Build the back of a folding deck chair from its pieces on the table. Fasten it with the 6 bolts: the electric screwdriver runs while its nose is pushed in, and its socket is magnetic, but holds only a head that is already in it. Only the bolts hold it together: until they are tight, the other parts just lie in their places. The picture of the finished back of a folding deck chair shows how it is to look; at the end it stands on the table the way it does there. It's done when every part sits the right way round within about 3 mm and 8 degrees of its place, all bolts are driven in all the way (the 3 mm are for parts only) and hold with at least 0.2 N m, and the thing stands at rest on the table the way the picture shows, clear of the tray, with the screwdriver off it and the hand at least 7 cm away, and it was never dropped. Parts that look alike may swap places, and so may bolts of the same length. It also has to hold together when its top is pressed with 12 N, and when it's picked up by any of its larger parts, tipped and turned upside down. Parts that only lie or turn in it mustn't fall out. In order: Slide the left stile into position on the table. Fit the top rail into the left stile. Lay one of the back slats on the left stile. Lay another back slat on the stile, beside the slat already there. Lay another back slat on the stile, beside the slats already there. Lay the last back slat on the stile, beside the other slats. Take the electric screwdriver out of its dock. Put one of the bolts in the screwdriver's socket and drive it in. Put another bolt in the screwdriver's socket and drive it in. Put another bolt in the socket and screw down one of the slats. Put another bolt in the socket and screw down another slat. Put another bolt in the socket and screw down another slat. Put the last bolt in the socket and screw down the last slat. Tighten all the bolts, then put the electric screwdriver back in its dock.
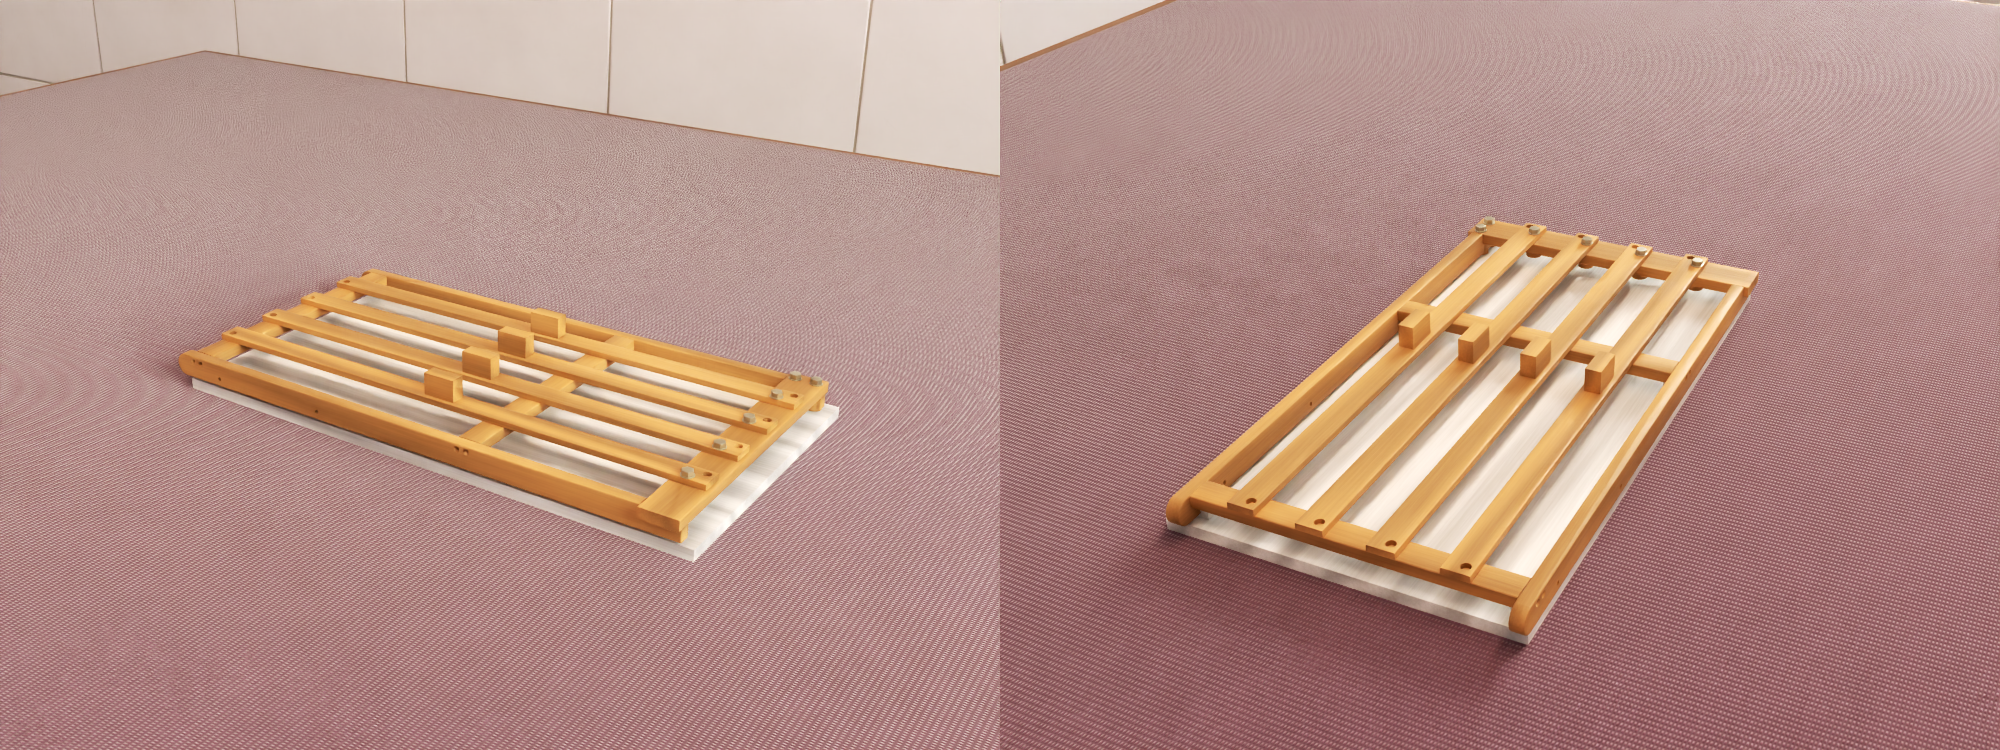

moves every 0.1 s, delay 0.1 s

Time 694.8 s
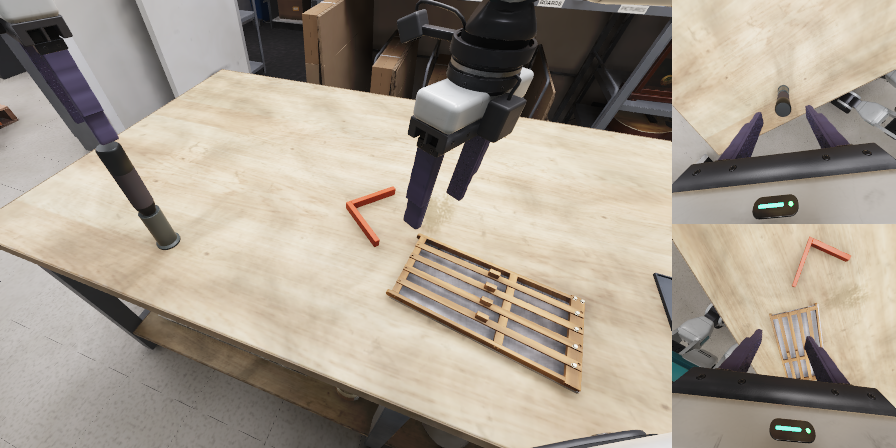C548 R536574328499600501580500560080e605507297 L412559355499600500576500435080e405510283

hold
hold
hold
hold
hold
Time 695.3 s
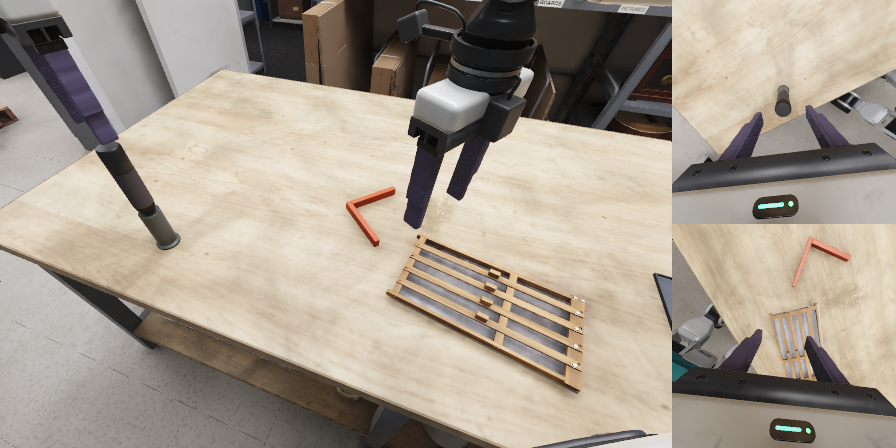C548 R536574328499600501580500560080e605507297 L412559355499600500576500435080e405510283

done
